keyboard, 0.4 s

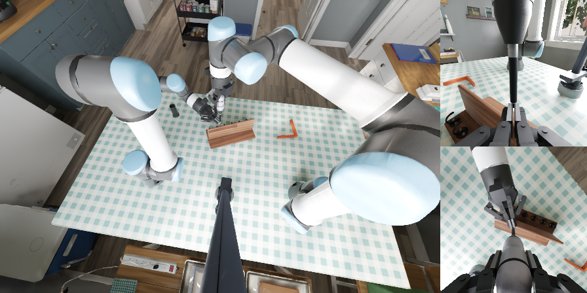R 2 507 463, -1 100 1, 81 0 59, 35. L -18 678 478, 76 24 -60, -62 0 -79, 2. Camera 842, 0 91 42, 100 0 0

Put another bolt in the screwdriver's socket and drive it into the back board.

R> d1 f1 e7 x9 L> x2
